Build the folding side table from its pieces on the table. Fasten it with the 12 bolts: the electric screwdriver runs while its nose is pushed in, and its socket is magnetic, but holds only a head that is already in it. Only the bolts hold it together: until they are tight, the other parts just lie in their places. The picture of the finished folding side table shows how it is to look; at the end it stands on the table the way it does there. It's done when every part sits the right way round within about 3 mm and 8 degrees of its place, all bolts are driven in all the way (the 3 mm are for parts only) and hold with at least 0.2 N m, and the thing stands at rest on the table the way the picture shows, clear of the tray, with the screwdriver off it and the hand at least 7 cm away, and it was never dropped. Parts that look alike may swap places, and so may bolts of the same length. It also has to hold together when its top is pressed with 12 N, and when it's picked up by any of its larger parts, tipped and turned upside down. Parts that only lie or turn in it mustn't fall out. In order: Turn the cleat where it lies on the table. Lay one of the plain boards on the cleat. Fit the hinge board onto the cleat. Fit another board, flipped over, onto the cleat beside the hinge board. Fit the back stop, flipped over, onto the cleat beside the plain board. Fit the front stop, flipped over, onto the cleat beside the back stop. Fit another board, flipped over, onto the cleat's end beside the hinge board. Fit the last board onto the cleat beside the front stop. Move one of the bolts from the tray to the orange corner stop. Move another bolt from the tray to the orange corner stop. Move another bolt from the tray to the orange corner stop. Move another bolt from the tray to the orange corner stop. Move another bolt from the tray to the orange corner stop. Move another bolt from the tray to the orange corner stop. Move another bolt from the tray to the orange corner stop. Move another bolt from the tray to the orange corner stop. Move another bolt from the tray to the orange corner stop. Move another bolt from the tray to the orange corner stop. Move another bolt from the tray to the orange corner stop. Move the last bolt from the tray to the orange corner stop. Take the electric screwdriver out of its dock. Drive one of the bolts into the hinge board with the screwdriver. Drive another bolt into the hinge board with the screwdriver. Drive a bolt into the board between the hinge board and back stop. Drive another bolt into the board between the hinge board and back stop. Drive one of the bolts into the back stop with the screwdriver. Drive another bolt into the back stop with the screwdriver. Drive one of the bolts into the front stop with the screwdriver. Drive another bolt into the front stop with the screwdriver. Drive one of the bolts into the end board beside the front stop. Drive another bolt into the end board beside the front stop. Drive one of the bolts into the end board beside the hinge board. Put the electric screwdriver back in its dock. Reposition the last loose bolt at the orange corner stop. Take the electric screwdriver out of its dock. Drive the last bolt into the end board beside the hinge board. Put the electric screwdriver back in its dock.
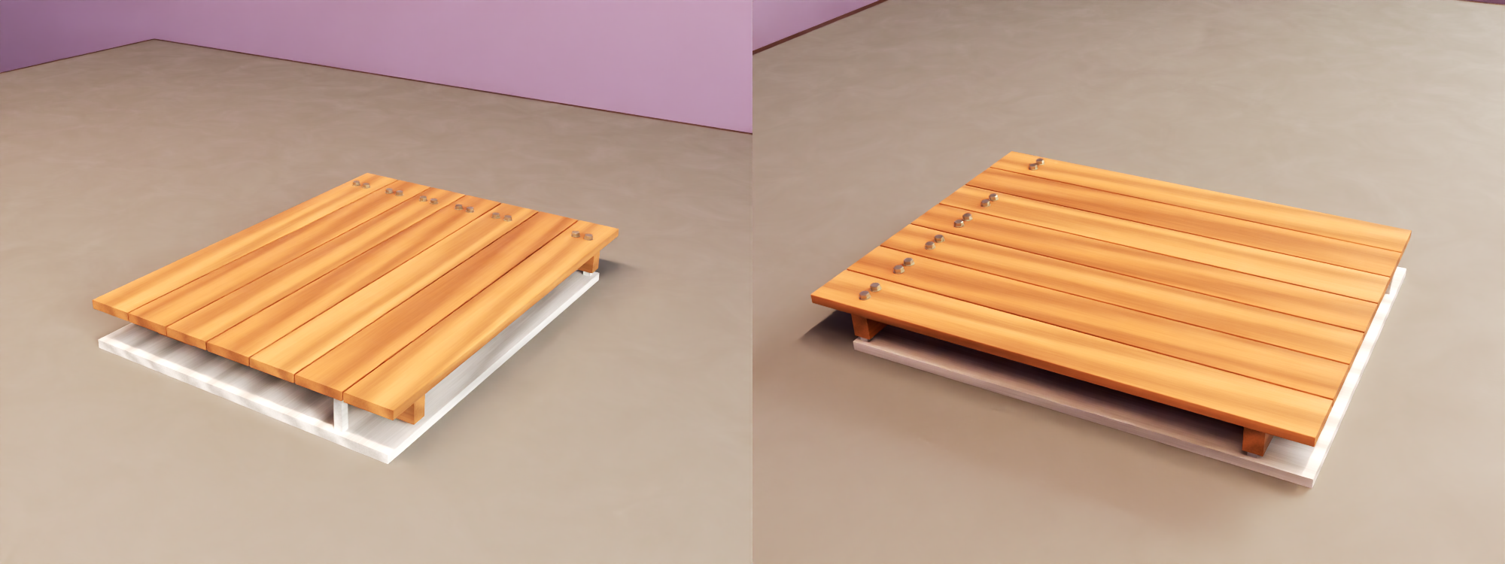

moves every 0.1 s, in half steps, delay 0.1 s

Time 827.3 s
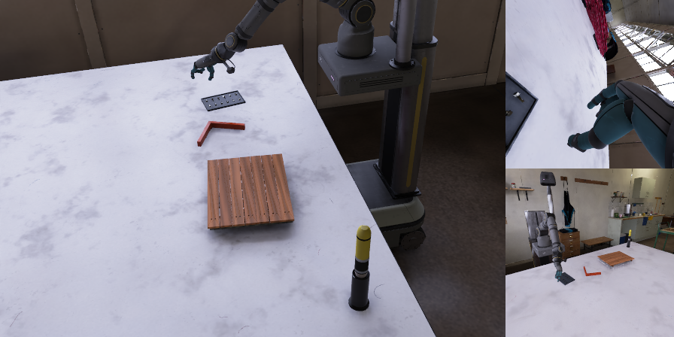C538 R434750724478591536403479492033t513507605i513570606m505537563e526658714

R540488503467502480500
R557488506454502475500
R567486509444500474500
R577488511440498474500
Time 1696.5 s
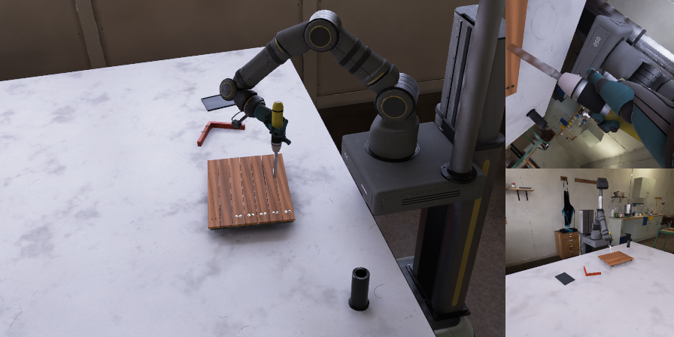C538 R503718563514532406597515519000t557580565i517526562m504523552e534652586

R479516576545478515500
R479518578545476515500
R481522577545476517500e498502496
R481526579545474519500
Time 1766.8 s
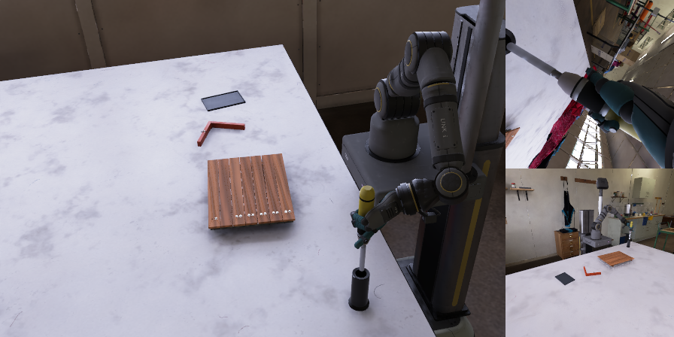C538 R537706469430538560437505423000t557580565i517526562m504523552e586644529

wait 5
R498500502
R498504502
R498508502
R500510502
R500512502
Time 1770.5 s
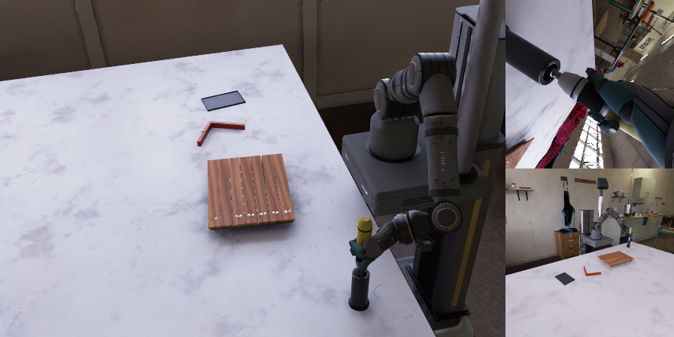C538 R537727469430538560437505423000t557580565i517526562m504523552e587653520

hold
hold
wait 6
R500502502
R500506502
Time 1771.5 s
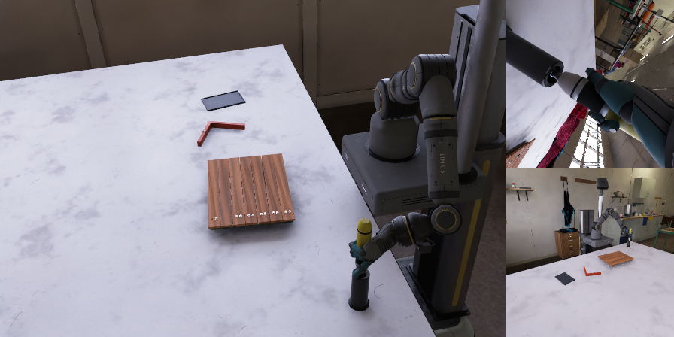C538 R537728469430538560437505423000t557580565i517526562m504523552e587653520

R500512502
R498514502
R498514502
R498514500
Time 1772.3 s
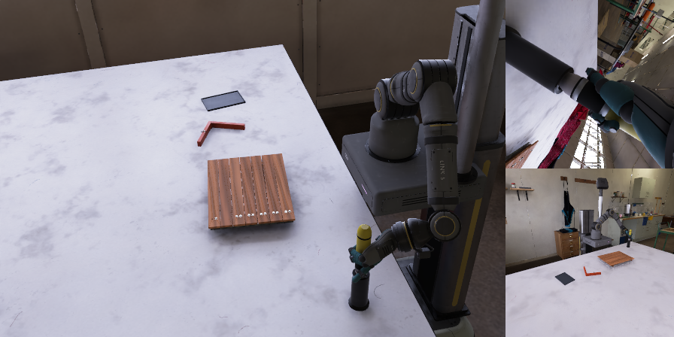C538 R537732469430538560437505423000t557580566i517526562m504523552e587655518

hold
R498496500
R500496500
hold
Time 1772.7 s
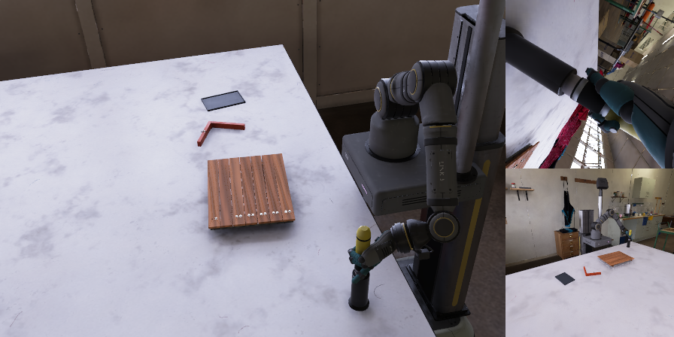C538 R537733469430538560437505423000t557580566i517526562m504523552e587656518

hold
hold
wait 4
R500498500i500501498m500503498
Ri501512514m500510518
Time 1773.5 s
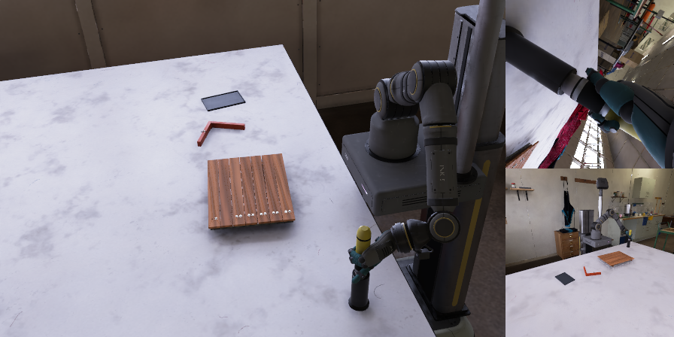C538 R537733469430538560437505423000t557580566i517526562m504523552e587656518

Ri501531523m500528535
R500498500500502500500i502537520m500545536
R498500500500502500500t498501501i501535511m500543521
Rt498501501i502519504m500525508
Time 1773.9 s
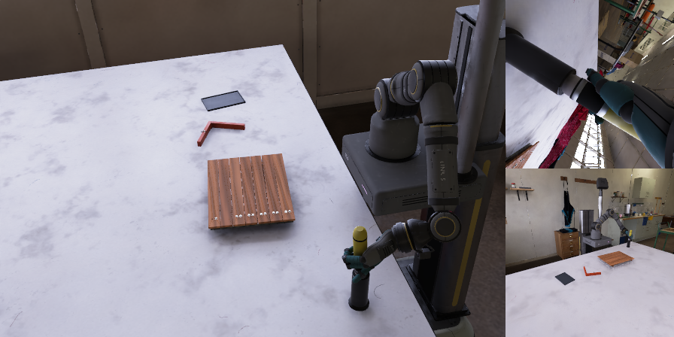C538 R537732469430538560437505423000t555580566i519557586m504556590e587656518

Ri500506502m500508501
Rt499500501
Ri500498500
Rt499500500
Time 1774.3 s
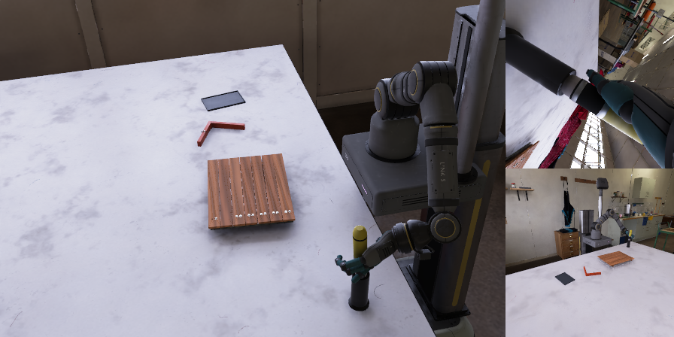C538 R537733469430538560436505423000t554580567i519569588m504571593e587656518

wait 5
Rt501499500
hold
hold
R498500498
R498500494
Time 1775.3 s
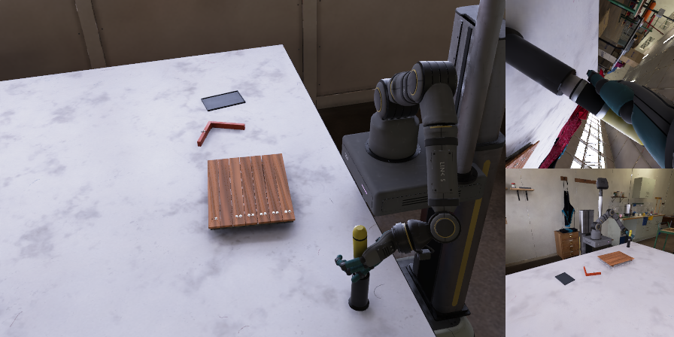C538 R537733469430538561436505423000t553580567i520568588m504571593e587656518

R499500486
R500500478t501500500
R510500467
R521502458
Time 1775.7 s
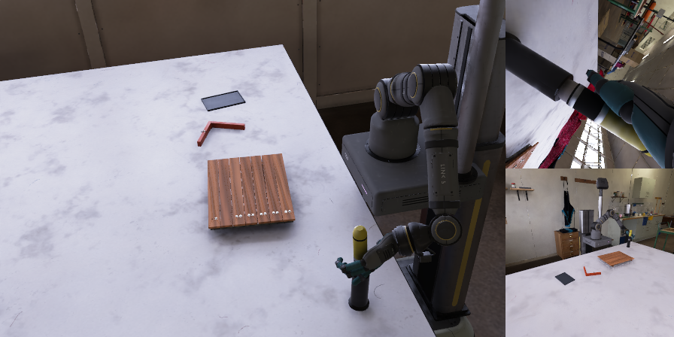C538 R538733466430538561436505423000t554580567i520568588m504571593e587657517

R539500451
R554500446
R564500441
R566500441
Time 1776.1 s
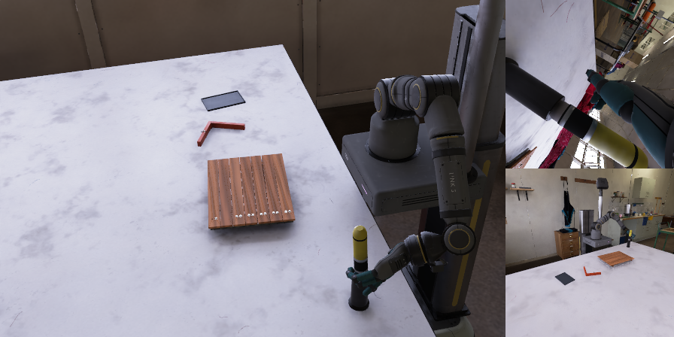C538 R545733457430538561436505423000t555580567i520568588m504571593e589664513

R559500450
R546498463
R529498478
hold
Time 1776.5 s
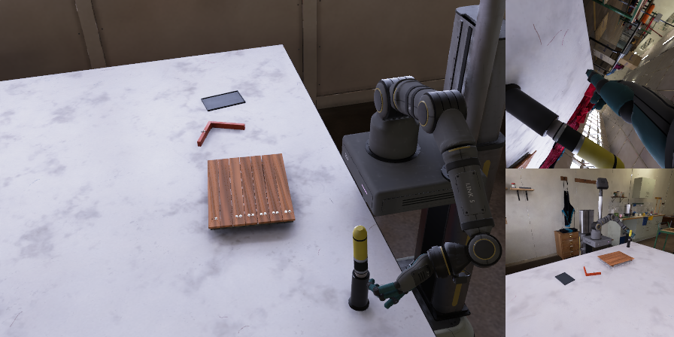C538 R553733451430538561436505423000t555580567i520568588m504571593e592670511

hold
hold
hold
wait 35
R498494502i499489494m500487494
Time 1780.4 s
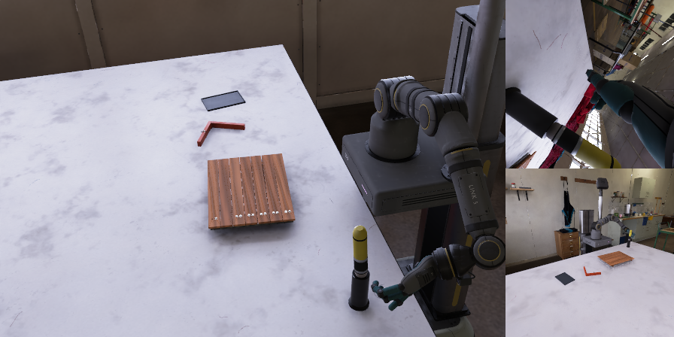C538 R554733450430538560436505423000t555580567i520568588m504571593e593672510

R498484502
R498464502i500490494m500488493
R498438502i500491493m500491492
R500414502i500492492m500492491
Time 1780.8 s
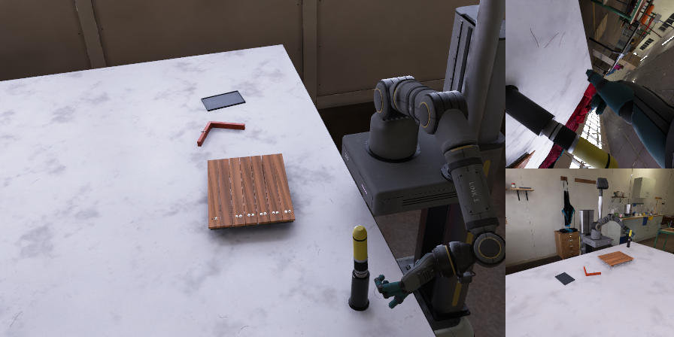C538 R554729450430538560436505423000t555580567i519554580m504555584e592669511

R500398502i500494492m500493491
R500388500i500495491m500494491
R498382500i500495491m500494490
R498378500i500495491m500494490
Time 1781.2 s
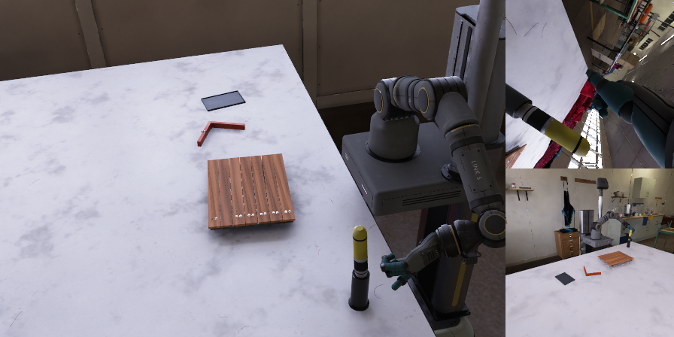C538 R554715450430538560436505423000t555580567i519547570m504548573e592664514

R498374502i500495491m500495490
R498376502t499500500i500500499m501500500
R498380504t498501500i500500499m500500499
R498394504t497502499i500500499m500500498
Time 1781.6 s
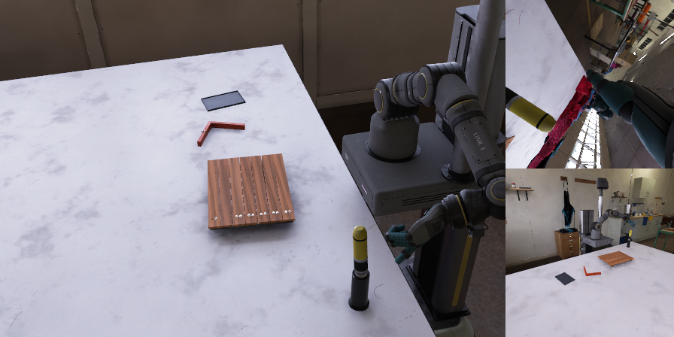C538 R554696450430538560436505423000t554580567i519543563m505543566e591657518

R498418504t496502499m500499498
R498444502t496502499i500500498m500500498
Rt496502499i500500498m500500497
Rt496501499i500500498m500500498
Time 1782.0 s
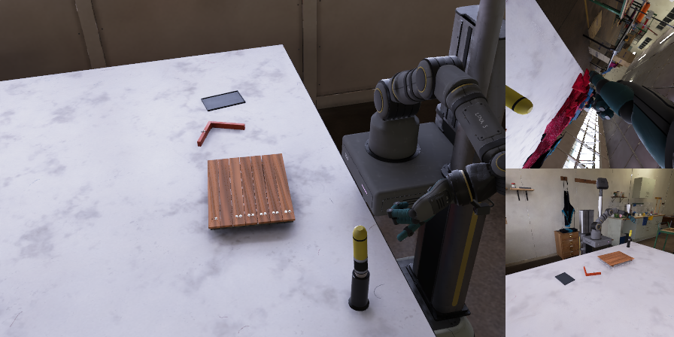C538 R554683450430538560436505423000t549583566i519543560m504543562e591654520

Rt505498501i500498499m500498499
hold
hold
hold
hold
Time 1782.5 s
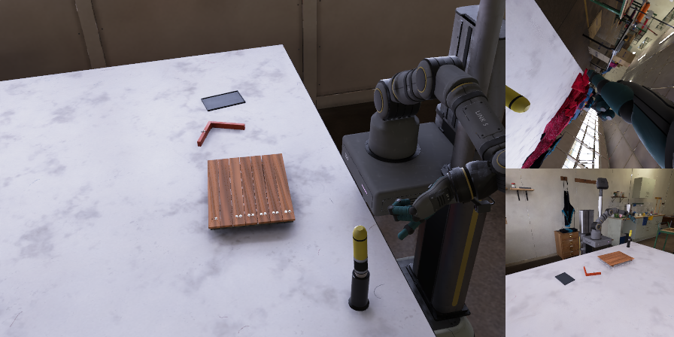C538 R554683450430538560436505423000t554581567i519541559m504541561e591654520

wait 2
B501495500
B502483500
B504468500
B507454500
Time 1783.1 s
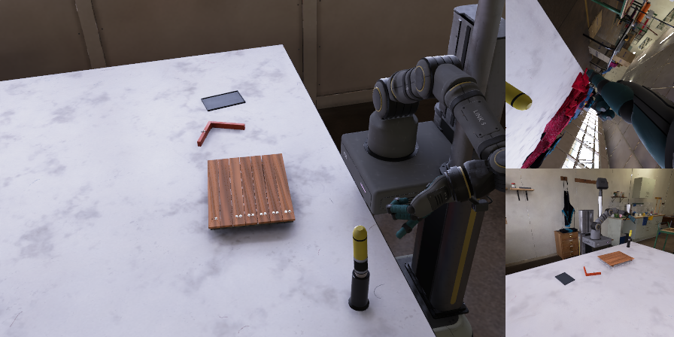C538 R553683453430538561436505423000t554581567i519541559m504541561e590654522

B508444500
B509438500
B508438500
B508444500
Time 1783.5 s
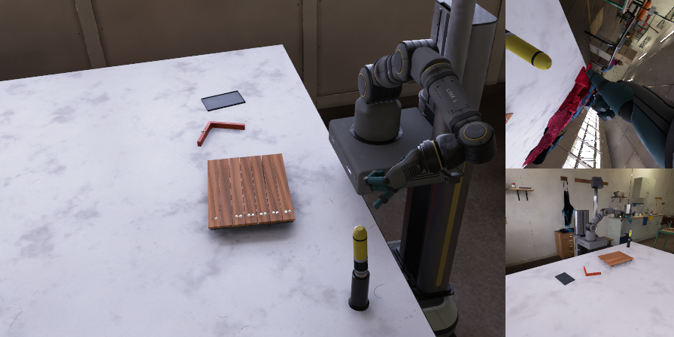C538 R546683475430538560436505423000t554581567i519541559m504541561e584654542

R498500500 B507453500
B505466500
B503482500
hold
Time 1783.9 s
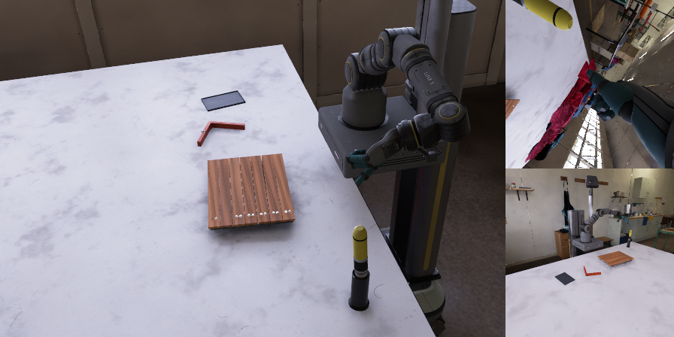C538 R540683493430538560436505423000t554581567i519541559m504541561e577654562

hold
hold
hold
hold
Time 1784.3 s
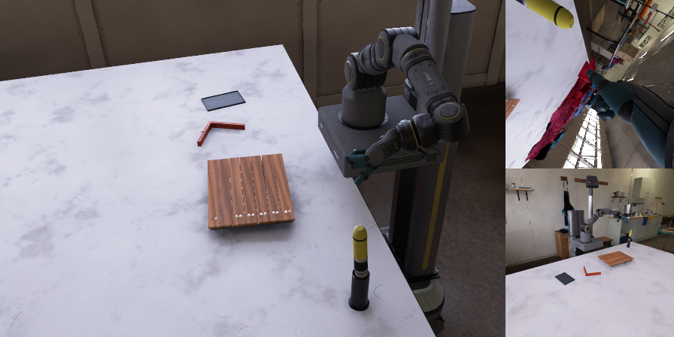C538 R540683492430538560436505423000t554581567i519541559m504541561e577654562

hold
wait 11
R493502511498504498500
R486508523494508498500
R469516546488516497500
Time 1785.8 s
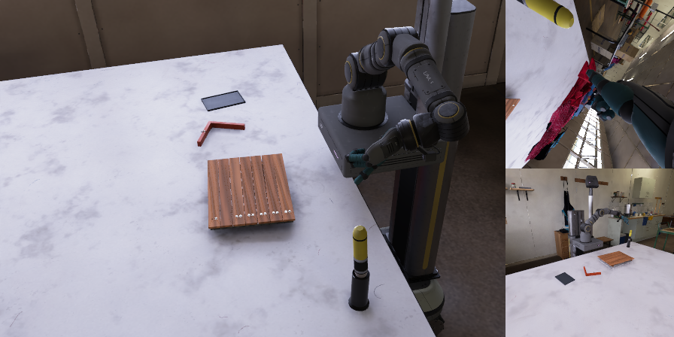C538 R540683492430538561436505423000t554581567i519541559m504541561e577654562

R454524567482522497500
R441532582478528496500
R436536593474532496500
R434540597474536494500
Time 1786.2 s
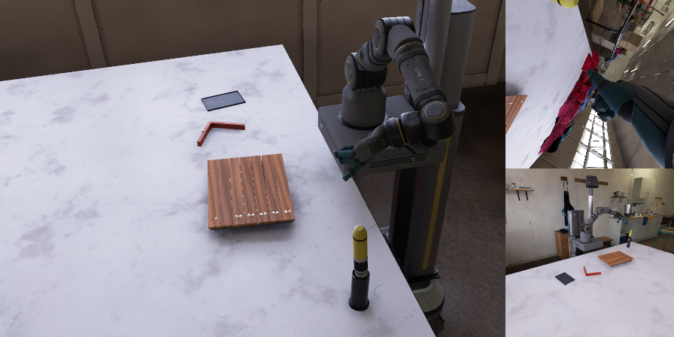C538 R534687502438545564428499431000t554581567i519541559m504541561e573646569

R437540601472536496500
R435540601472538496500
R433540599472538498500
R430540597472540498500
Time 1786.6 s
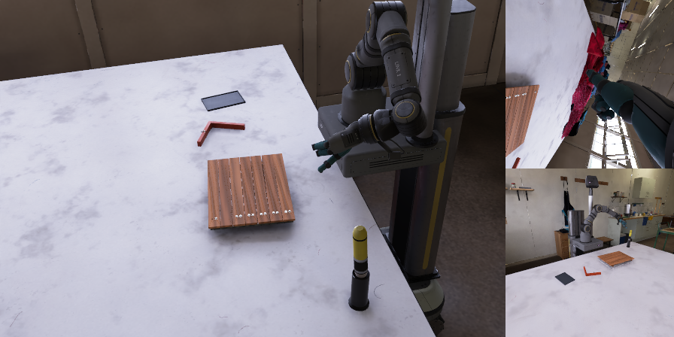C538 R524694517452556567416491447000t554581567i519541559m504541561e570640576

R432542597472538498500
R433542599472540500500
R433544599472540500500
R433542599472540502500
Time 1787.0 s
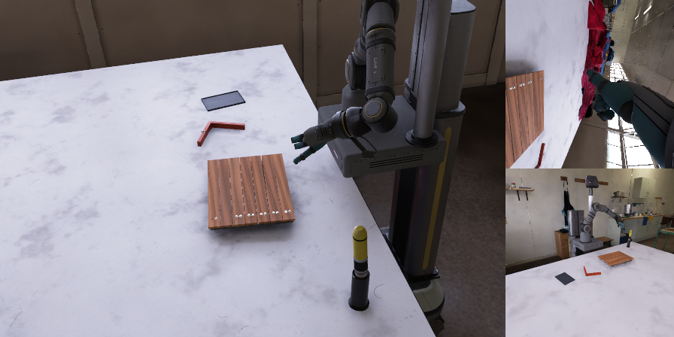C538 R516700530464565567408486464000t554581567i519541559m504541561e567637581

R433542599472540502500
R433540599472540504500
R435542599472542504500
R435540601472542504500
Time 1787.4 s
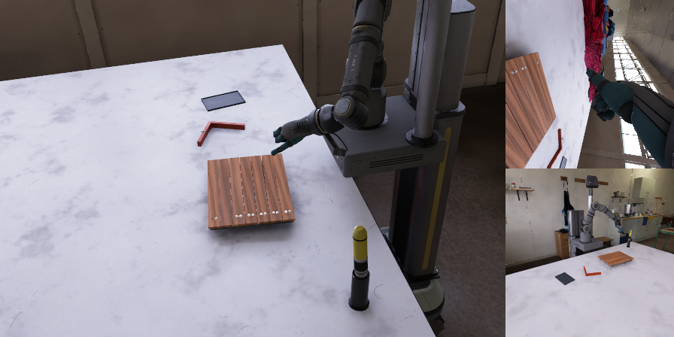C538 R506707545477574563403481487000t554581567i519541559m504541561e564635586

R437540603472544506500
R435540605472544506500
R433542605472544508500
R433544605474544508500
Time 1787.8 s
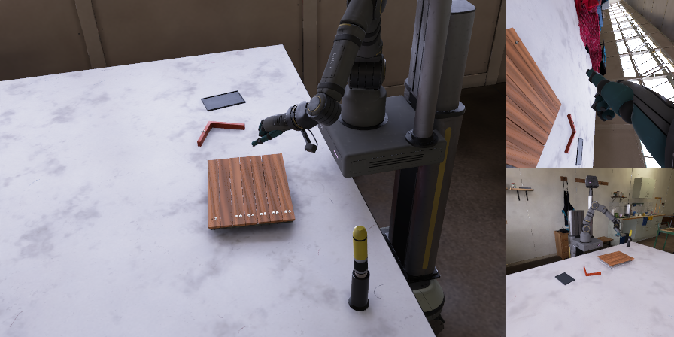C538 R496714562490584554404478516000t554581567i519541559m504541561e560634590

R433546603475544510500
R435546603475546512500
R435546603475546512500
R437546603475546512500
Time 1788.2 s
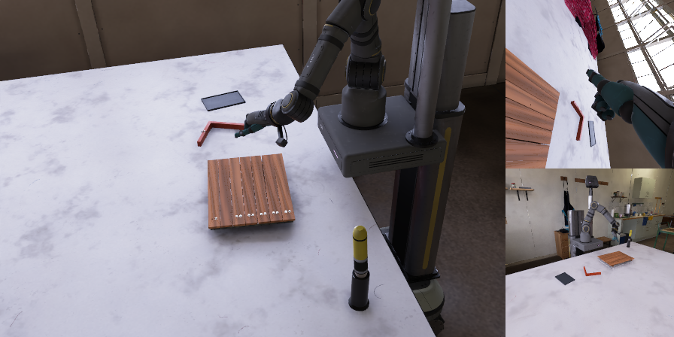C538 R487721575496589545410477538000t554581567i519541559m504541561e557634590

R437544605475546514500
R437544605475548514500
R437542605477548516500e454524479
R437542603477548516500
